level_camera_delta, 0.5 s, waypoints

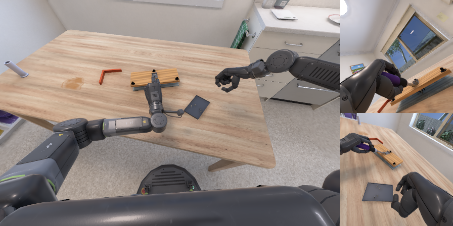R 242 401 389, -27 95 -15, -54 -2 84, 2, tips 17 35 106, 18 59 107, 6 43 74, -10 40 66, -22 39 60. L -73 429 435, -18 50 85, 8 87 -49, 22, tips 15 -26 124, 24 -63 125, 7 -64 125, -10 -43 56, -22 -42 51. Base. Head -3 53. Camera 556, 0 85 53, 100 0 0

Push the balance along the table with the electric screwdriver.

R500500500500500500499t500500500i500500500m500500500r500500499l500500500 L498500514500500500485t502475492i498511496m499511496r500500500l500500500 B500500500
